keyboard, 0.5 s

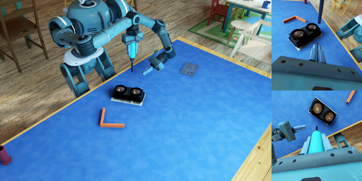R -9 780 1250, 0 100 0, -85 0 -52, 34. L 68 955 1289, -78 47 -41, -41 11 91, 2. Base. Camera 1056, 1 65 76, 100 -2 0

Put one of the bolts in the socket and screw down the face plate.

R> d1 f12 w1 q14 x34 L> a56 r3 s28 q2 j12
